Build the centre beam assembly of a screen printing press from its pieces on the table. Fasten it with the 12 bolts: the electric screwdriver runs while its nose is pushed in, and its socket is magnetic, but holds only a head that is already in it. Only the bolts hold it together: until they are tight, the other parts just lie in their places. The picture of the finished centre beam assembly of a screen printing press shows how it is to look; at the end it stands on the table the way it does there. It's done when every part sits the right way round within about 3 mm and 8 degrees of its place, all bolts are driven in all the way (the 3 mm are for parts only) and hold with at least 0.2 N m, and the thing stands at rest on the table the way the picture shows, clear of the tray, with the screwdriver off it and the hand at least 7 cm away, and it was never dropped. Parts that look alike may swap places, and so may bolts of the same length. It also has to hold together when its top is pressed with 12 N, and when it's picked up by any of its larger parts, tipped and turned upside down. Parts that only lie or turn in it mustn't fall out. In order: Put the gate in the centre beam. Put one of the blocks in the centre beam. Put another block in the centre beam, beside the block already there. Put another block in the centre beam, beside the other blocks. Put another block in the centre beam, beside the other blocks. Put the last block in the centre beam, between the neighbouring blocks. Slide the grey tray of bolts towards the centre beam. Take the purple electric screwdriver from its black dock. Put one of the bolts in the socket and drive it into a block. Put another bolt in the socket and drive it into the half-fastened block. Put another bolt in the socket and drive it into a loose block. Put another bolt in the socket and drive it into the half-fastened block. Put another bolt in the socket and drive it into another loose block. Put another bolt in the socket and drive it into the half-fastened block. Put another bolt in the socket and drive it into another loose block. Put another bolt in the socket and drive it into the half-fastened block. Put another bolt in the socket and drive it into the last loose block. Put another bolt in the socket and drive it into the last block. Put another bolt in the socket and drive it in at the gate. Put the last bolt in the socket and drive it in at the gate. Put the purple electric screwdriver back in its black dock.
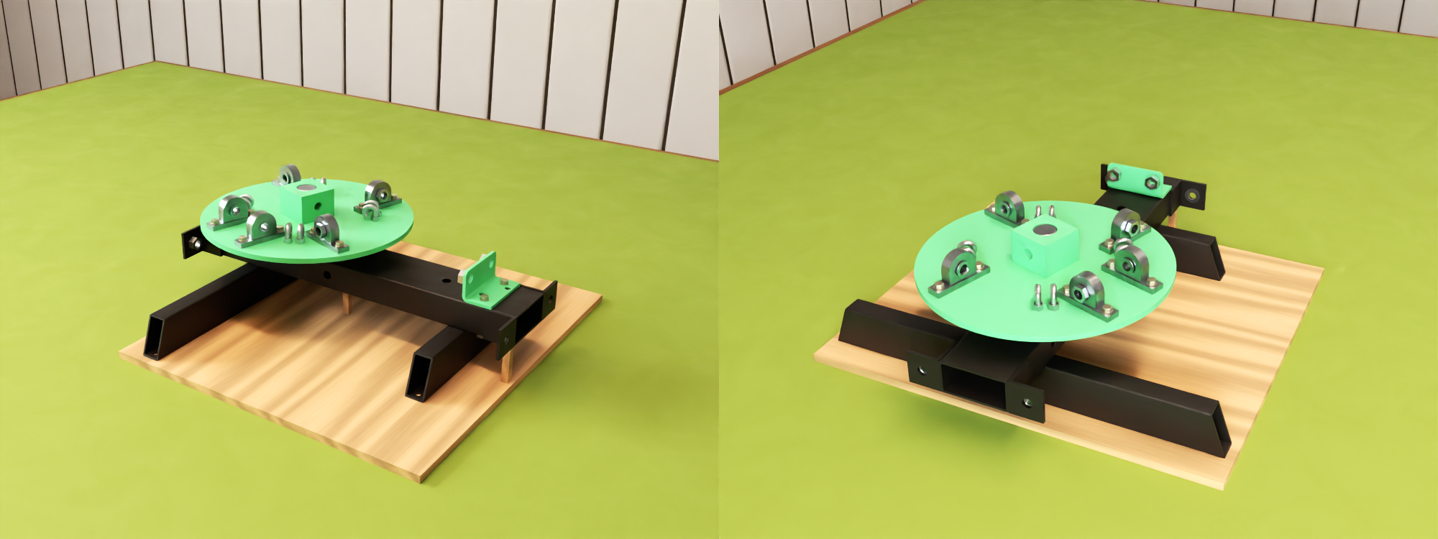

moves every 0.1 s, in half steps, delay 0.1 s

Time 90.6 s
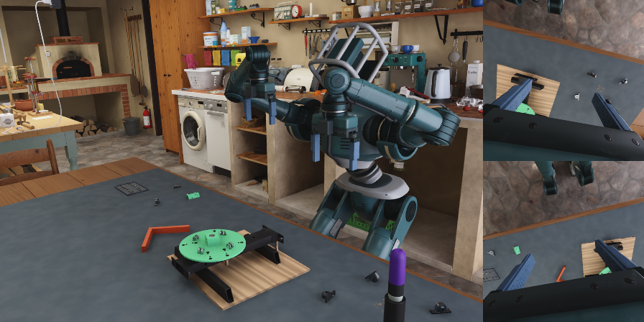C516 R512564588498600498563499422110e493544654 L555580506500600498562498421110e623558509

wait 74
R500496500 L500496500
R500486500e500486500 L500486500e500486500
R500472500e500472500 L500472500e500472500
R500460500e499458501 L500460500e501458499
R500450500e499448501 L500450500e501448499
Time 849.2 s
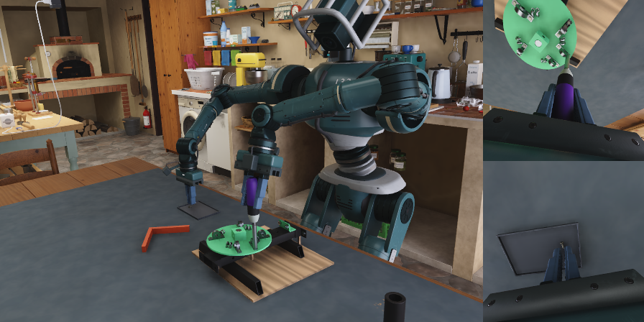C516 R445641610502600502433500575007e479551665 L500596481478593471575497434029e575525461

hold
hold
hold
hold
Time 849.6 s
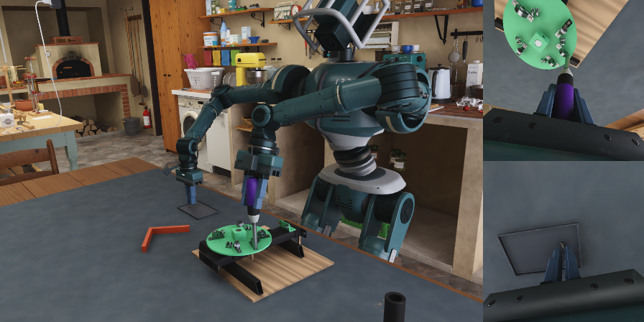C516 R445641610502600502433500575007e479551665 L500596481478593471575497434029e575525461

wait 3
L499510499
L499504499
L499496499
L500488500
L500478500
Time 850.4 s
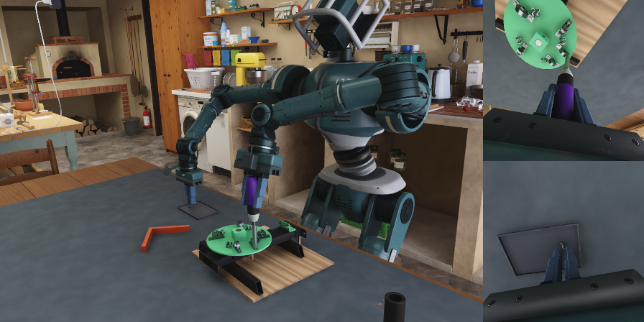C516 R445641610502600502433500574007e479551665 L500595480478593472575497434029e575524461

L499468501
L500470500
L500482500
hold
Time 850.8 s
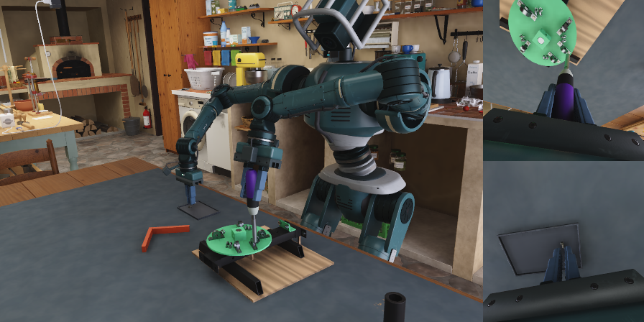C516 R445641610502600502433500574007e479551665 L500591481478593471575497434029e576522461

hold
hold
hold
hold
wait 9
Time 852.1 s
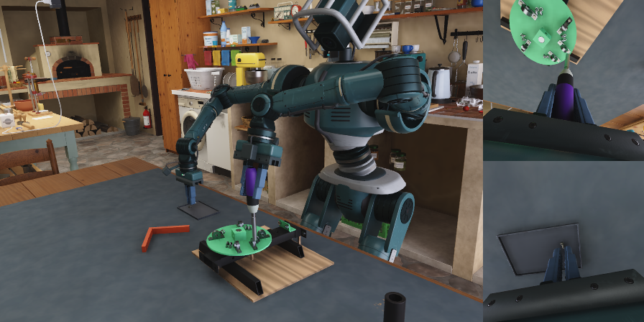C516 R445642610502600502433500574007e479551665 L499590480478593471575497434029e576522461

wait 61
R501502501
R501506501
R503510503
R501512501e494498495
R500514503
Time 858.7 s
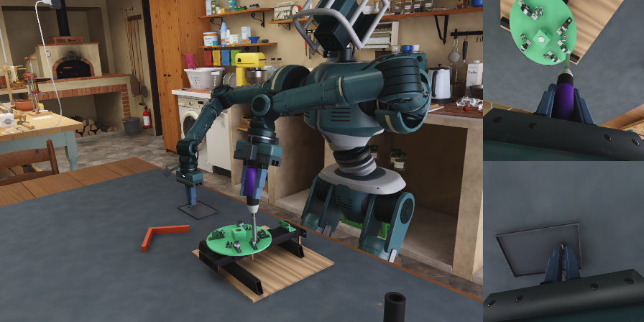C516 R445643610502600502433500574007e478551665 L499590480478593471575497434029e576522461

R499512501
R501510501
hold
hold
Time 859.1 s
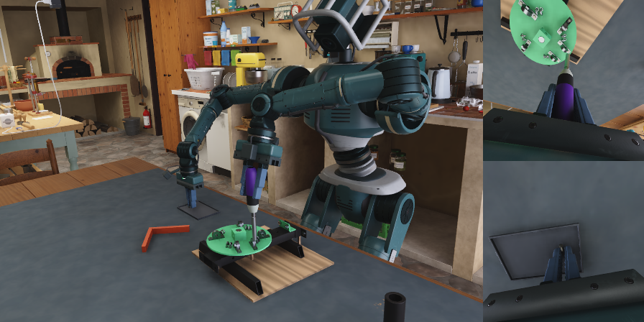C516 R445645610502600502433500575007e478551664 L499590480478593471575497434029e577522461

R500502500500500500493
hold
hold
hold
hold
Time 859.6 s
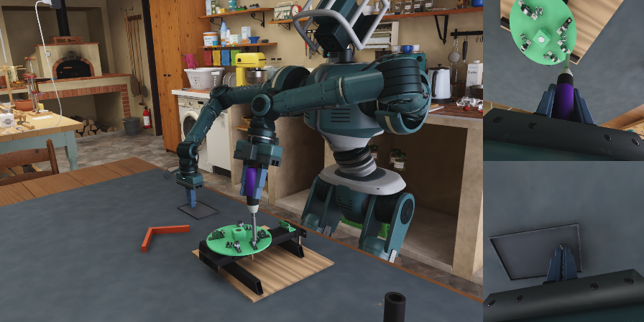C516 R445645610502600502433500575002e478551664 L499590480478593471575497434029e576522461

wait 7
R501496499
R501486499
R507468493497494497500
R515450484490486493500
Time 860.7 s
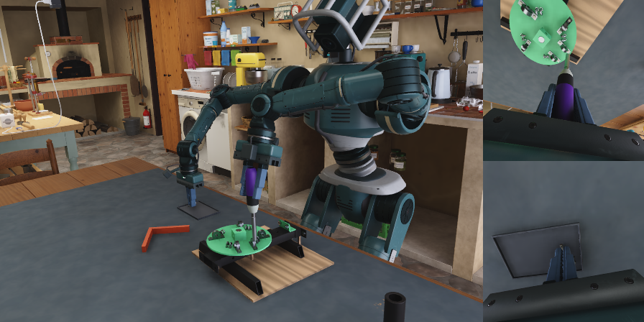C516 R445643610503600502433500574002e478551664 L499590480478593472575497434029e576522461

R527436468480476487500
R540428450471464481500
R551430435464456480500
R556442430460454482500
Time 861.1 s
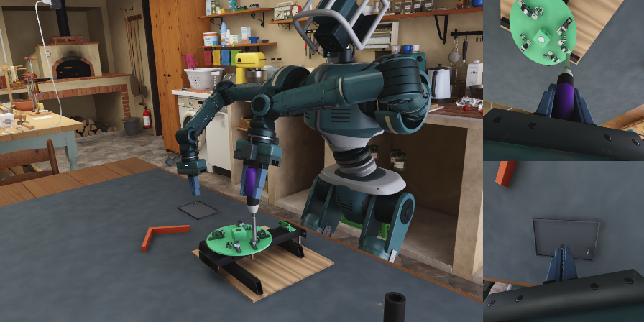C516 R452630602513598488420518557002e481548668 L499590480478593471575497434029e576522461

R560460422455456484500
R567480418453456487500
R568492413451458491500
R570496409450458492500
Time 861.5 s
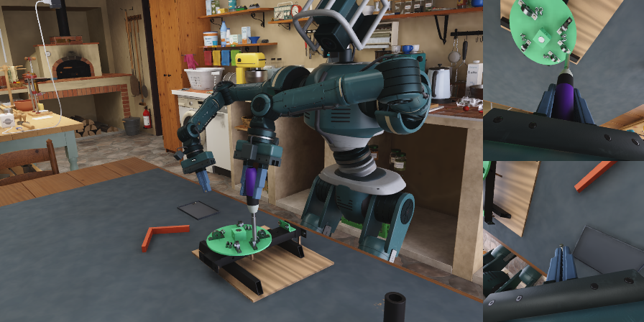C516 R464624585531588465410540520002e481548668 L499590480478593471575497434029e576522461

R572496409447462495500
R574494410445464498500
R573492415443468500500e482528467
R571492413442470501500
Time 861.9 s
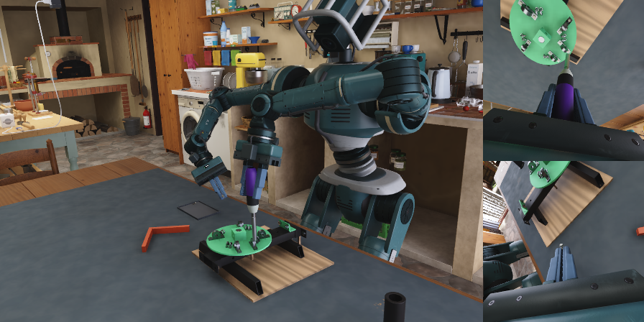C516 R479623565546570445412542479002e477553662 L499590480478593471575497434029e576522461

R570496415442472504500
R571498416438476506500
R566504419439480507500
R562512424441484508500
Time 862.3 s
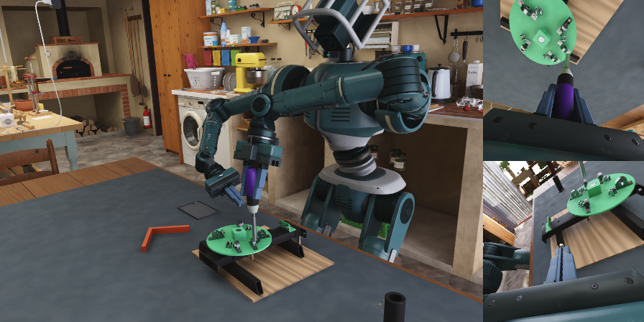C516 R494622546557544430418523448002e474564654 L499590480478593472575497434029e576522461

R550514440451488506500
R535512459465494506500
R519508477480496504500
hold
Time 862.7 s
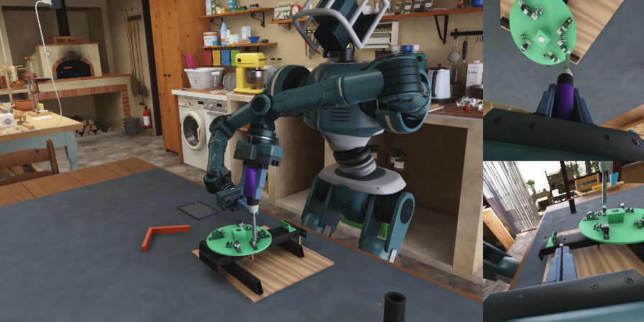C516 R503624534561523424422502438002e477580645 L499590480478593472575497434029e576522461

hold
hold
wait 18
L501496501
L501490501
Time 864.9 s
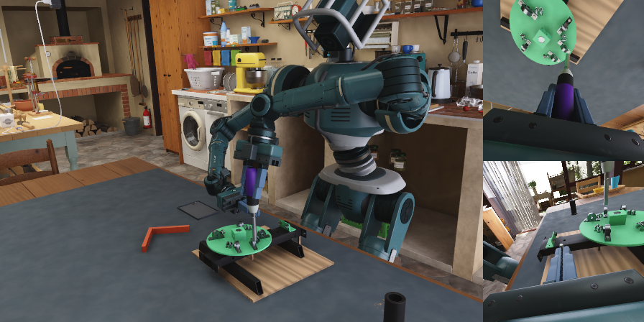C516 R503625534561522424422501437002e477582644 L499590480478593471575497434029e576522461

L500482508500502500500
L501476523500508500500
L502474542500512500500
L504474564500518500500
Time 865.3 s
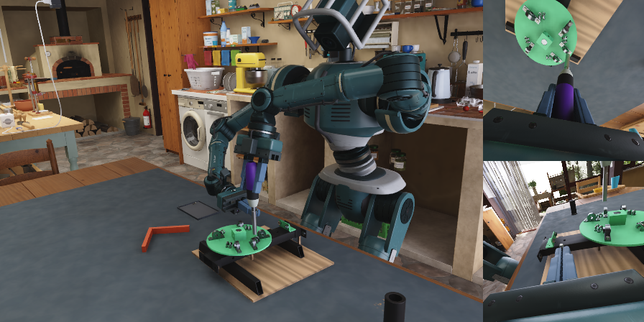C516 R503625534561522424422501437002e477582644 L500586484477593472573498431029e577521461

L505478583501524499500
L504488599501530499500
L505494607500532500500e466484528
L505496610501532501500
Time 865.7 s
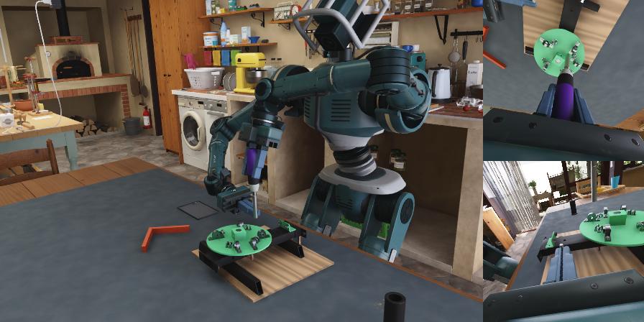C516 R503625534561522424422501437002e477582644 L500583502473594477559497419029e572518465

R500500500 L506496609501530501500
L506502600500528500500
L504508588500526500500
L502512569500520500500
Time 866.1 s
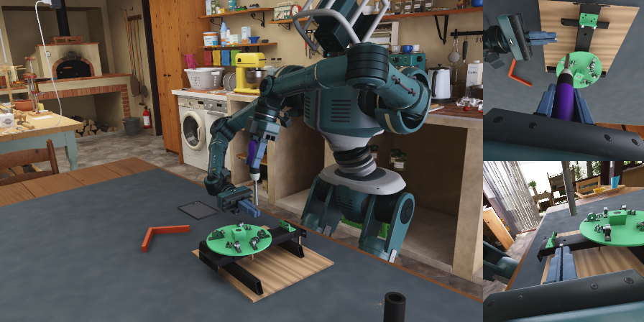C516 R503625534561522424422501437002e477582644 L502583524468593483540498408029e564515472

L501514550501514501500
L501514531501510501500
L501510514
L502506504
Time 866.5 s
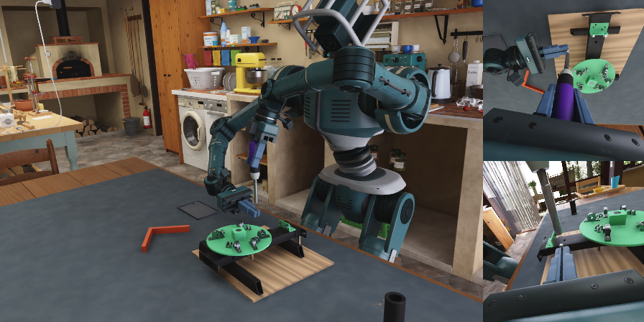C516 R503625534561522424422501437002e477582644 L502586533466593487531498405029e558517477

hold
hold
hold
hold
hold
hold
hold
hold
hold
L500498500
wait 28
L500504500
L501512499
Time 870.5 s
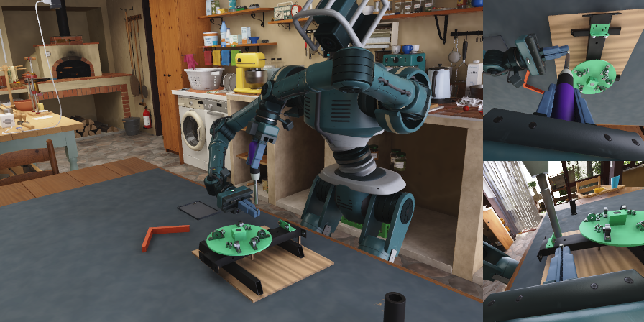C516 R503625534561522424422501437002e477582644 L502586533466593487531498405029e558517477

L503516500
L503516500
L501512501
L500506500
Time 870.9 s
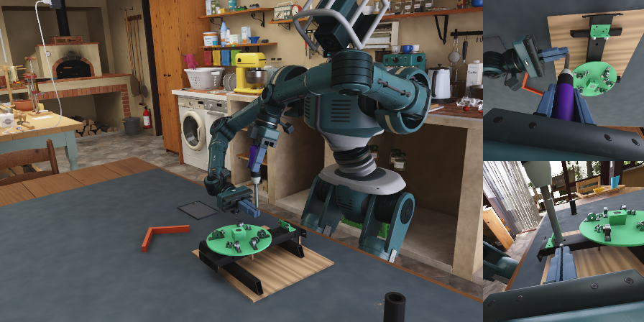C516 R503625534561522424422501437002e477582644 L502589533466593487531498405029e557519477

hold
L501500499
L501502499
L500504500
